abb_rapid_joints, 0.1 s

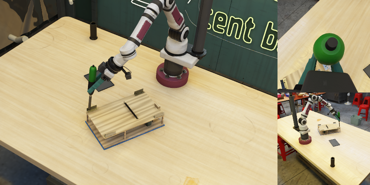R joints 4 29 99 -63 44 83, 495 -157 204, 35 -52 -78, -86 -50 -6, 30. Camera 1498 624 1301, -66 -36 -66, -52 85 5
MoveAbsJ [4.5,28.5,98.8,-63.2,44.4,83.0], vmax, fine, tool0;
g_MoveTo 29.9;

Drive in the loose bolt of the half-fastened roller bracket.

MoveAbsJ [4.0,29.9,97.5,-63.7,46.1,84.3], vmax, fine, tool0;
g_MoveTo 0.0;
